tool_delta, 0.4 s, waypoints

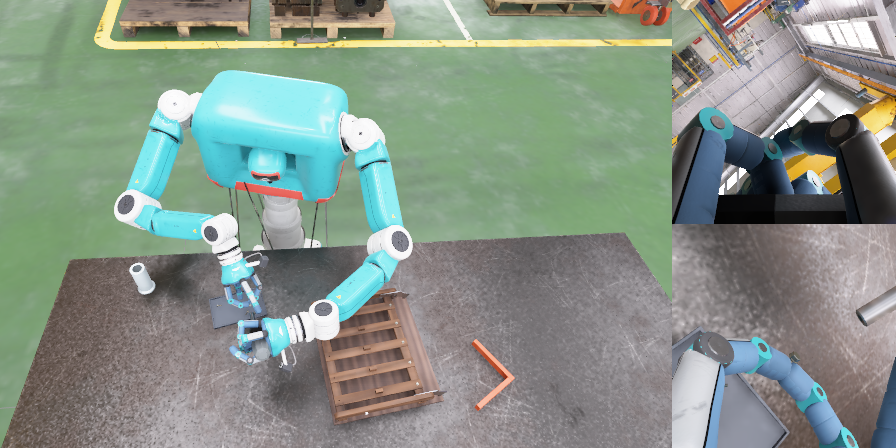R -180 1011 582, 34 74 -58, -84 -3 -54, 0, tips 0 -4 111, 89 0 115, 0 4 111, -89 0 114. L -186 898 409, -94 0 -35, 34 19 -92, 0, tips 0 0 113, 6 0 77, 0 -10 76, -8 0 77. Base. Camera 1105, 3 76 65, 100 -4 0

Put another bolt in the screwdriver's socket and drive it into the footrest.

R502500500500500499500t500504497i499500500m500494496r500500500 L499500500501501501500t502500500i514499439m502488441r486497440 B500500500
